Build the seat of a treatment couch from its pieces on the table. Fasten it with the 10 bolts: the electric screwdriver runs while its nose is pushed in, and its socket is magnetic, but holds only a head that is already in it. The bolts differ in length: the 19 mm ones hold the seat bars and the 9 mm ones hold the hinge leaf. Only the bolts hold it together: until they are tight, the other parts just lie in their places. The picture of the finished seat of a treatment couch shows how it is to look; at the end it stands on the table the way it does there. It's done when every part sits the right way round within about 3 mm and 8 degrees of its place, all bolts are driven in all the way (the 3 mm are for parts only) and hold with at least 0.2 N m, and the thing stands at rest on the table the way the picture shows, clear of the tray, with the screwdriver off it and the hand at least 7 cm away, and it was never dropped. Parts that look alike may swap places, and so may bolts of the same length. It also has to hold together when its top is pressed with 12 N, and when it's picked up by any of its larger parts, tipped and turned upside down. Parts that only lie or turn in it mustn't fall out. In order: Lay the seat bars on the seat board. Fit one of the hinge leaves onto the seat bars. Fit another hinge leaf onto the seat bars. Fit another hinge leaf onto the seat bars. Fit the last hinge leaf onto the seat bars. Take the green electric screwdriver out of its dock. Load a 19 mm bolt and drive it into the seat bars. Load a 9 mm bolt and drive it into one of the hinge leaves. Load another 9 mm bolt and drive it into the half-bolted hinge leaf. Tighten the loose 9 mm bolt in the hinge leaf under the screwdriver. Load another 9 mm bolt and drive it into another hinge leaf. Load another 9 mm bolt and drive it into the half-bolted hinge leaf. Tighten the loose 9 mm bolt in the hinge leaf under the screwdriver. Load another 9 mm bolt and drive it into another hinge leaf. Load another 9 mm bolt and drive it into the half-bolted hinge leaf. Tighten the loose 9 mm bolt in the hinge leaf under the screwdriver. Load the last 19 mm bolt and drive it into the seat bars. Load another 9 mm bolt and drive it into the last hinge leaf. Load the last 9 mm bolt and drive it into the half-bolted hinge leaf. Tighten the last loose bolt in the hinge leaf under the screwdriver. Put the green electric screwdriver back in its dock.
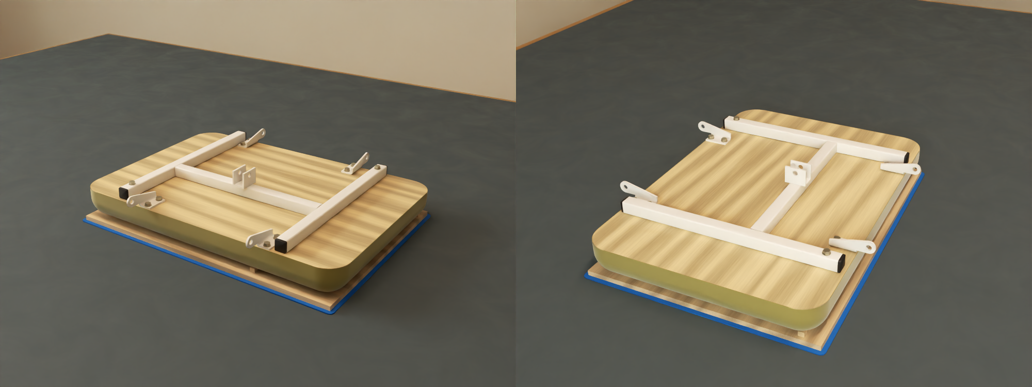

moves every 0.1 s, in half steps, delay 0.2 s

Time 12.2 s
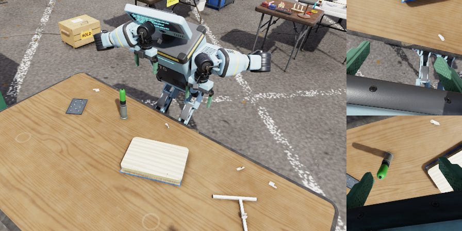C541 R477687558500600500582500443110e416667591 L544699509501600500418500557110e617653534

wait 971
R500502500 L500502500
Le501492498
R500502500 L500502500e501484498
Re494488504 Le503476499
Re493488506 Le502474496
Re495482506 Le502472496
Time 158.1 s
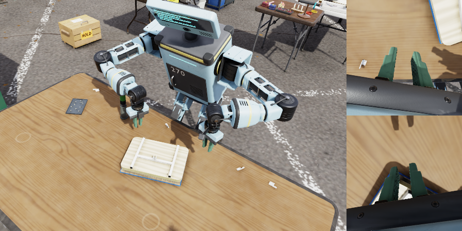C541 R470754519500600501583500556019e418690575 L558734465501600500435500576026e633672475

hold
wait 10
B499501500
B492504500
B479511500
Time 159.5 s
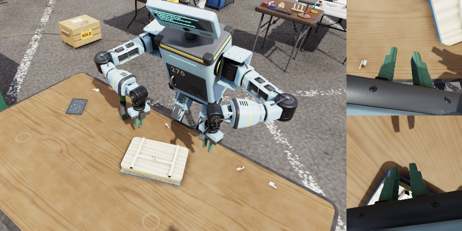C541 R471754519500600500583500556019e418690575 L558734465501600500435500576026e634672475

B466518500
B456524500
B451527500
B451527499
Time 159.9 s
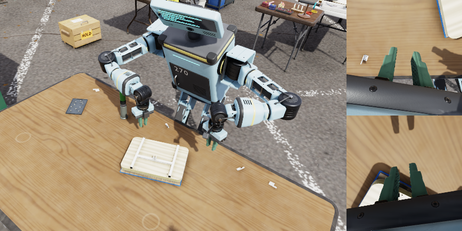C541 R481755525500600500583500556019e432690582 L568734470501600500435500576026e647672482

B454525499
B462521500
B473515500
B486508500
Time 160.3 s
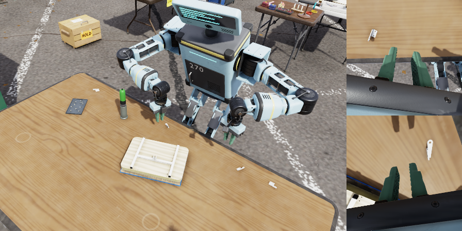C541 R503754536500600500583500556019e452690592 L590734481501600500435500576026e667672492

hold
hold
hold
hold
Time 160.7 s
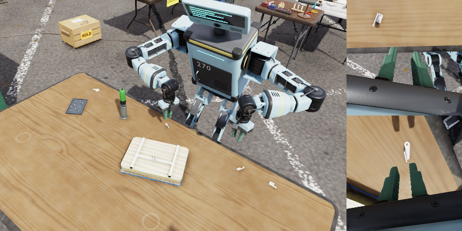C541 R509754538500600500583500556019e456690594 L596734484501600500435500576026e671672493

hold
hold
hold
hold
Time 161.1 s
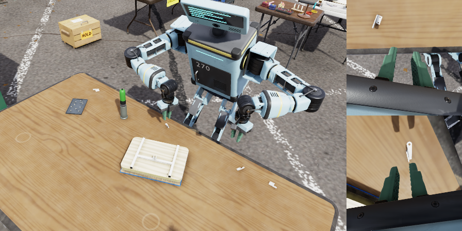C541 R509754538500600500583500556019e456690594 L595734484501600500435500576026e671672493

hold
hold
hold
hold
hold
